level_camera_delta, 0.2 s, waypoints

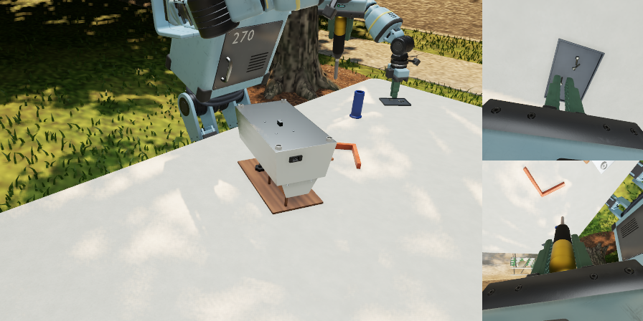R 261 223 1045, 16 86 48, -95 0 31, 31. L 667 588 1587, 5 100 0, 7 0 -100, 9. Base. Camera 620, 1 51 86, 100 -1 0

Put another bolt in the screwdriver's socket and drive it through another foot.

R500500500500499500469 L498504500500500499501 B500501500
